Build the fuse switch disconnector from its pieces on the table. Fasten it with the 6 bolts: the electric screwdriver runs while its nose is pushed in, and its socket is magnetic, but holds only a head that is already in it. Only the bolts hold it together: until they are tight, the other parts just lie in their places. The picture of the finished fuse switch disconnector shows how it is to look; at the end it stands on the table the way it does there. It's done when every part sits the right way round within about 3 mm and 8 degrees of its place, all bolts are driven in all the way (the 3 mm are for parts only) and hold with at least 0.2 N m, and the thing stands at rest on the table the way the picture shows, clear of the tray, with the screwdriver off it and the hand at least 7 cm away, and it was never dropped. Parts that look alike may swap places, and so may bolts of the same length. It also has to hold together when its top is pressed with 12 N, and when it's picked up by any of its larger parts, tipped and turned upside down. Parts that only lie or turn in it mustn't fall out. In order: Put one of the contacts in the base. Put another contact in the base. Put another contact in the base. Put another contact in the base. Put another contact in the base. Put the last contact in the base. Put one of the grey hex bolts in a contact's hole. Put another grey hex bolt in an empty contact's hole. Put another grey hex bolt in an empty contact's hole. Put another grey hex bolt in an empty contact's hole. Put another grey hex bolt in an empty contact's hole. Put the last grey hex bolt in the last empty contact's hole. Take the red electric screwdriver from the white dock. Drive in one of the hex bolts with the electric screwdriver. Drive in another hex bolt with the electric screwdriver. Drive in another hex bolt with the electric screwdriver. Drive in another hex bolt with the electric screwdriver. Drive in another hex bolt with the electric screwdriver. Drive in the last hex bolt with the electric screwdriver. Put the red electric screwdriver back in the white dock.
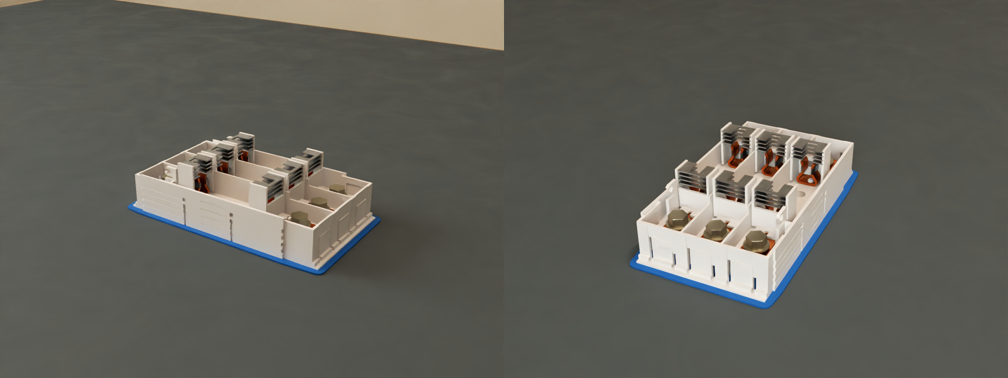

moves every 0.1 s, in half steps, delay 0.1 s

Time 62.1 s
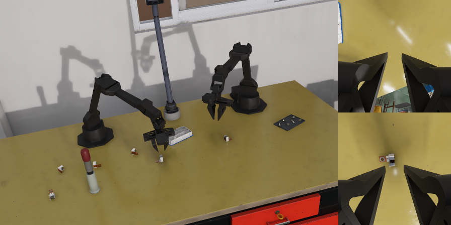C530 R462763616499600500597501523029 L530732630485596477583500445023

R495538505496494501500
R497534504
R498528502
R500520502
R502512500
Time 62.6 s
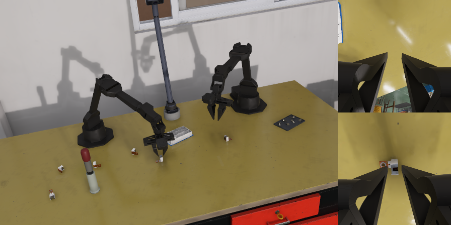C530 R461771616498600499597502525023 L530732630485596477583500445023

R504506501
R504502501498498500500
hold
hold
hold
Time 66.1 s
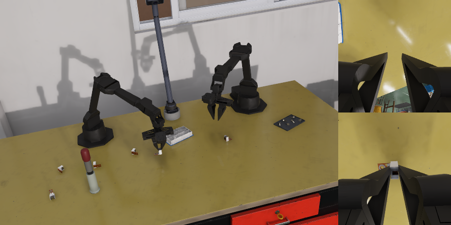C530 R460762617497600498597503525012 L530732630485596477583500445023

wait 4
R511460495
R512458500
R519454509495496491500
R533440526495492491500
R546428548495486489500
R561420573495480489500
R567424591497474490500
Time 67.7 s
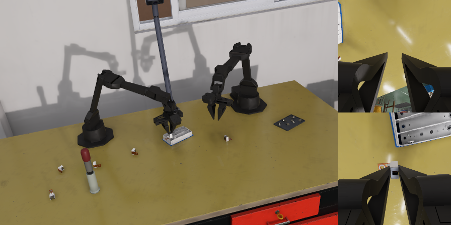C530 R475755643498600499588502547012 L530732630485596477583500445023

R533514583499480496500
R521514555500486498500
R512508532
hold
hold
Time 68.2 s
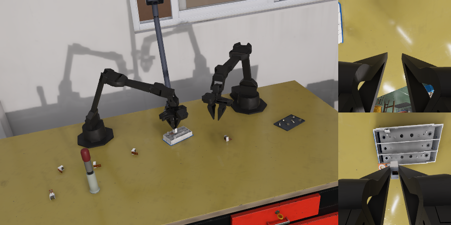C530 R480758656499600499582501558012 L530732630485596477583500445023

R504496503
hold
hold
R504494503
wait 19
R504494503
R503496504
R503504506498498498500
R501514510
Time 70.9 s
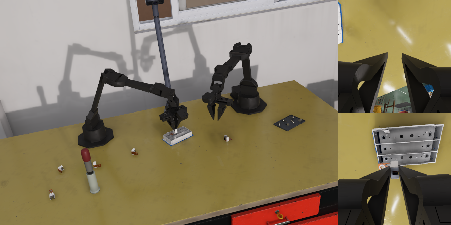C530 R480759656499600499582501558012 L530732630485596477583500445023

R503522510
R503524510498498498500
R503522506
R503514504
R504508503
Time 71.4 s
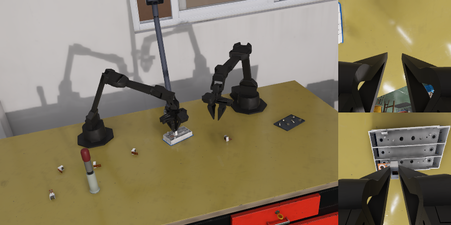C530 R480764658499600499581502559012 L530732630485596477583500445023

hold
hold
R504496503
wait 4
R506492501
R510488499499500496500
R513486496
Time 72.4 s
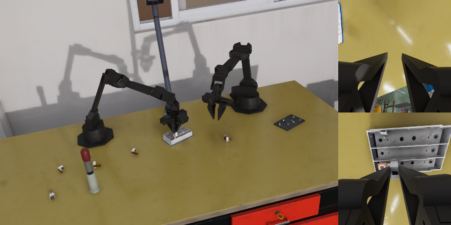C530 R480765658499600499581502558012 L530732630485596477583500445023

R511484491
R510486487497502496500
R508488487
R506494487498500498500
R503500490
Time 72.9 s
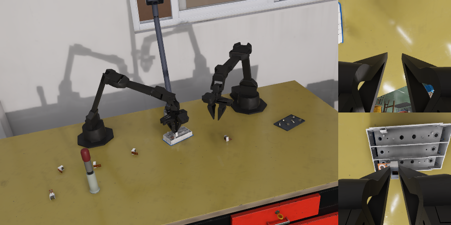C530 R480765657499600498581502558012 L530732630485596477583500445023

R503502490
R503502492
R503504492
R503504494
R503504496
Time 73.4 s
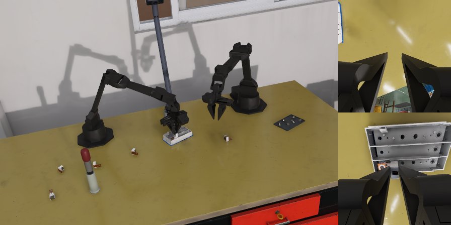C530 R480767657499600499581502559012 L530732630485596477583500445023

R502502500498498498500
R503502504
hold
R503498504
hold
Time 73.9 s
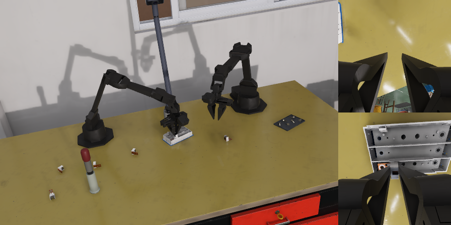C530 R480768657499600498581502559012 L530732630485596477583500445023

hold
R504494503500500498500
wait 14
R506490501
R508490501
R510490499
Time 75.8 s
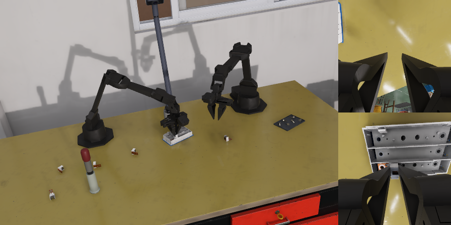C530 R480769658498600498581502559012 L530732630485596477583500445023

R510490499499502496500
R510490499
R510490499
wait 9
R506492501501500496500
R504496503500498498500
R502498502
R501498504
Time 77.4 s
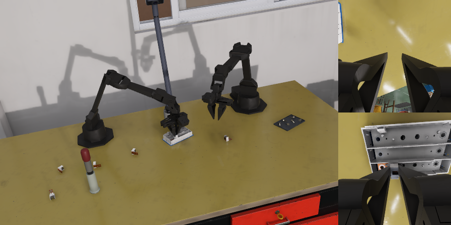C530 R480769658498600498581503558012 L530732630485596477583500445023

R501498504
hold
R501498504
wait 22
R501498504500500500515
R501498504500500500506
hold
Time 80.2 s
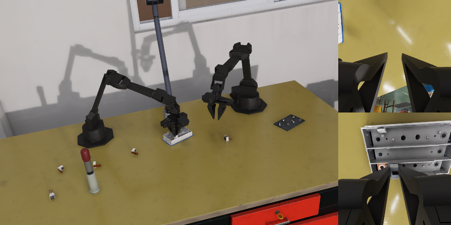C530 R480770658498600498581502559014 L530731630485596477583500445023

hold
R503492504500500498500
R506482503501500496500
R512466502499500492500
R512454500
R513444496497500490500
R513428494497502490500
R509412489498504488505
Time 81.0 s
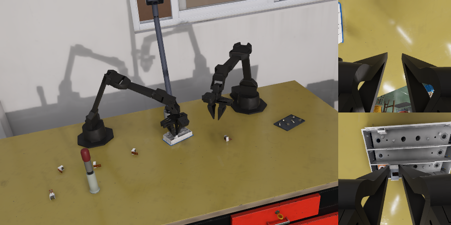C530 R480770658497600499581503559018 L530731630485596477583500445023

R497410473497512490500
R478418451497524492500
R460434424497538494500
R442450402497548492500
R426464389497556494500
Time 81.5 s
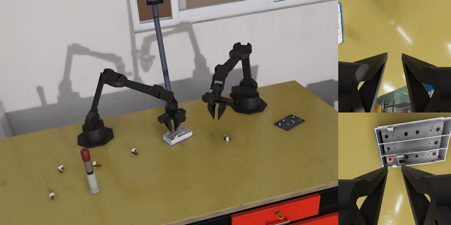C530 R477760653498600499586502550023 L530731630485596477583500445023

R416470388497560494505
R409472393495560493500
R404474401495560493507
R399476408495562493500
R394478416495562493503
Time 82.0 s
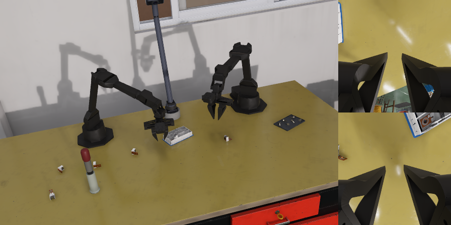C530 R460759632497600499599503511030 L530731630485596477583500445023

R387480423495564493500
R384482428495564493500
R379482436495566493500
R376484443495566495505
R373486453495568495500
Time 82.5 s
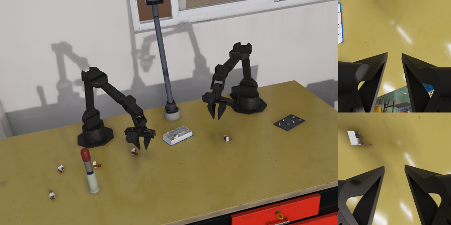C530 R437760617497600499594502466033 L530731630485596477583500445023

R370490461493568495503
R367492470493570495500
R365496480492570497503
R366498491494572497500
R367500501494572497500
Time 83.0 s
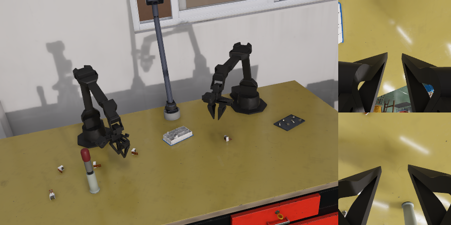C530 R410761610497600499566501425044 L530731630485596477583500445023

R376500508494568497500
R389500514494562497500
R420498514494548497500
R448496509494532499505
R473494505
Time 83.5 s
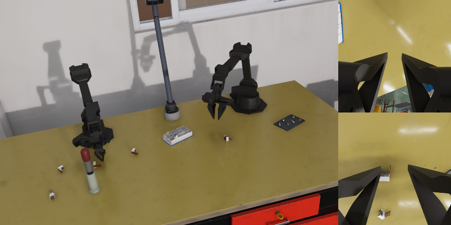C530 R386764612497600500526501403044 L530731630485596477583500445023

hold
R494488497494502499497
R499488496
hold
hold
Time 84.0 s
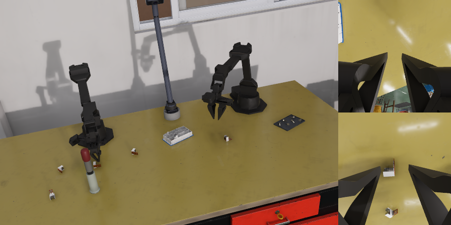C530 R382764613497600500519501402046 L530731630485596477583500445023

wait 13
R499492496496500497503
R501498496498500500500
R500508498500500500484
R498520500
R496534499500502502474
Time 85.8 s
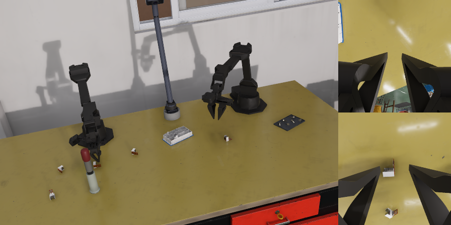C530 R382765613497600500519501402043 L530731630485596477583500445023

R496542501
R496542501500502502488
R498536502
R498528500
R498520500
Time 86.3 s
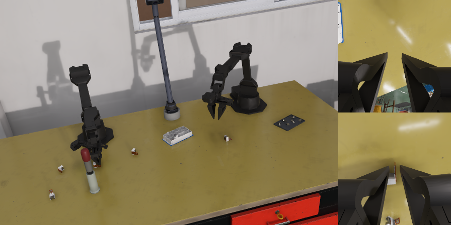C530 R382773614496600501518502402018 L530731630485596477583500445023

R498514498
hold
hold
hold
hold
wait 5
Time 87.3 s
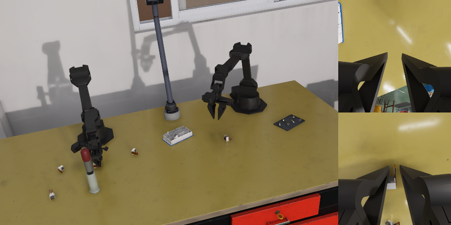C530 R382775614496600501518501402018 L530731630485596477583500445023

hold
R498500498498500500483
hold
hold
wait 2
R501490494498500500500
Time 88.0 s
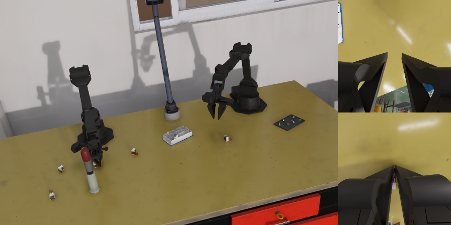C530 R382775614496600500518501402003 L530731630485596477583500445023

R502478488496500499500
R502462486494500499500
R502444484
R504430484
R504426486492500497500
R504434488
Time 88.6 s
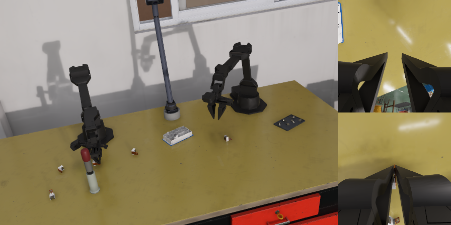C530 R382771613496600501518501402003 L530731630485596477583500445023

R503446490
hold
hold
R502478488
hold
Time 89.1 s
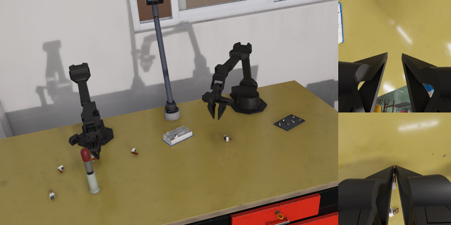C530 R382764613496600500518501402003 L530731630485596477583500445023

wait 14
R509486491496502497500 L492482497
R519490494499504494500 L480492495496502501500
R546488502506514489500 L456494496496508503500
R575486510511522479500 L430496499493514505500
R606480520518532472500 L400490507491520507500
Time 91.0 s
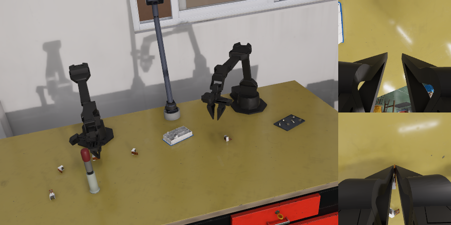C530 R384763614498600502516502401003 L529732630485596477583500444023

R628474527523536465500 L377486514489524509500
R643472533529540463500 L364484524489526511500
R649472536533540462500 L361484530489528511500
R650474540537542465500 L362484536488526513500
R650472542541542465500 L364486541488526513500
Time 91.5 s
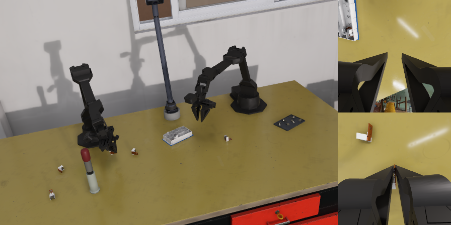C530 R407761620521596517491519402003 L507733634478595476573500432023

R649470546545542468500 L367486547488526513500
R649466550549542468500 L370488554490526513500
R649462552552542471500 L382486555490524513500
R647460552556540471500 L394486553491520511500
R647462552560540474500 L422484540493514509500
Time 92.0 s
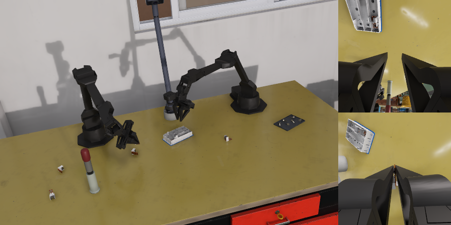C530 R436757630548580535470552420003 L482735644469592476560500420023

R645464551564538476500 L448482525495510507500
R635470548563536478500 L473480509495504507500
R622476542559532482500
R593482528544526486500
R563484514530518490500
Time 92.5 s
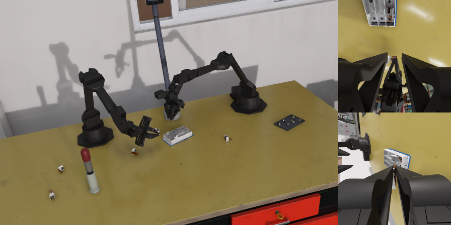C530 R462753641569554549463584460003 L472736650465591477554500416023

R538486503
R521486497507506495500
hold
hold
hold
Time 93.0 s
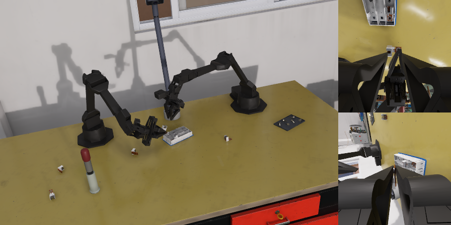C530 R469752644574545550463589475003 L472736650465591477554500416023

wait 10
L496484497497500504500
L494490499499500504500
L490496499499500506500
L484504496501502508500
L479512493500502512500
L475522493500502512500
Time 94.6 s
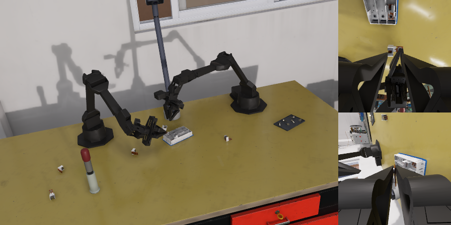C530 R469752644574544550463590475003 L470737650463590478554501416023

L475522491500502514500
L475520493500502512500
L477512491500502512500
L481504489499500510500
L485496492
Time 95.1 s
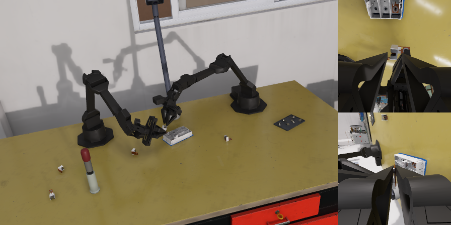C530 R469752644574544550463590475003 L465743649457588480552506415023

L486490496497500506500
L488488498
hold
hold
hold
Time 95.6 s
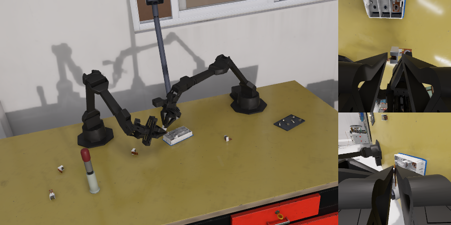C530 R469752644574544550463590475003 L464745649456588480552506415023

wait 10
L490478497497500506477
hold
hold
hold
hold
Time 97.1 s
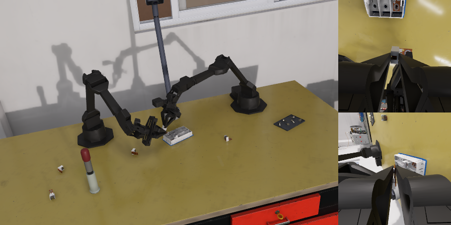C530 R469752643574544550463590476003 L464745648456588480553507415012

hold
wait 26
R508488499497500496514
R508488499497500496507
hold
R506488499498500498500
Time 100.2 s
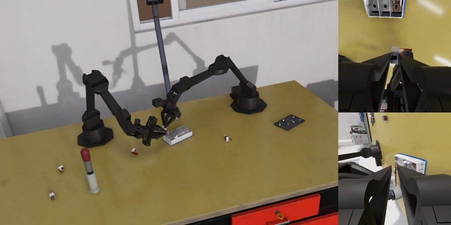C530 R470752643574544550463590475009 L464745648456588480552507415011

R504486499
R503478496497500496500 L494478499
R499470496 L494478499497500506500
R489468492
R476464485496500497505
R460456468492498499500
R443450454486496500514 L498476502499498504500
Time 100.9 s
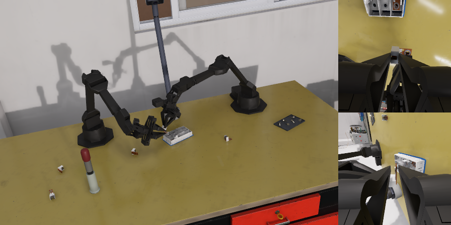C530 R468751642574545550463589474014 L464745648456587480552507415011

R427450442477494505500 L502466502499496504500
R412452432470492512516 L507460505503490504500
R401460426467492518500 L517464510509476505500
R393466427465492524510 L526470516518460504500
R389476427464492526500 L538474521526446503500
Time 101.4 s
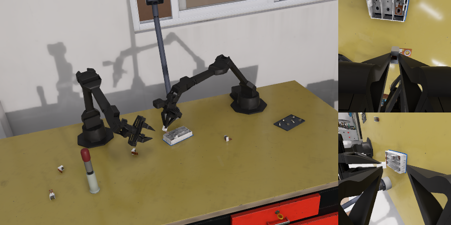C530 R451747632566558547456581461044 L466747649458589481560511421011

R386484431464492528500 L543478526530436500500
R382496432466492528500 L547482528533432498500
R379502436468490528500 L549482529531428498500
R375504437470490528500 L551482529529428498500
R373502441472490531500 L551482529527426495500
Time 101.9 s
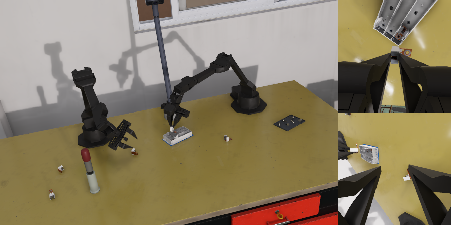C530 R427750619549579538444561444046 L475752654471595487590523463011

R368500444474492531500 L553482529525426495500
R366496448476492531500 L553482529521424493500
R361494452478492531500 L555482529519424492500
R361492455479492534500 L553482527515426490500
R360488461483492534500 L549480527513432492500
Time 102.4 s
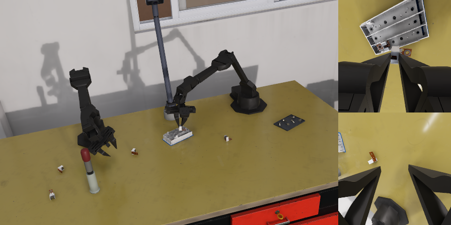C530 R401754610527592530437540434046 L485756660485599493596517521011

R359488467485492534500 L543478524509440493500
R360500476489492535500 L530472518504458497500
R359512482493494535500 L519470511500474498500
R361522486493494537500
R360530490495494536500
